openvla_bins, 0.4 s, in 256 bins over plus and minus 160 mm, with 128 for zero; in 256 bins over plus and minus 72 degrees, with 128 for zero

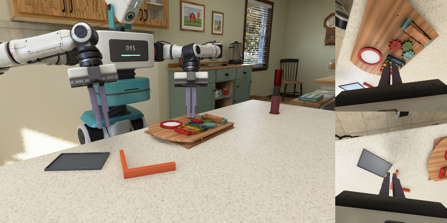R -186 36 620, 19 98 4, 91 -19 38, 10. L 89 14 805, -2 98 -20, 100 0 -9, 6. Base. Camera 283, -2 -97 -25

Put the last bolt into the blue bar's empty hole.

128 128 128 128 128 128 20 129 132 129 128 128 128 7 128 128 128
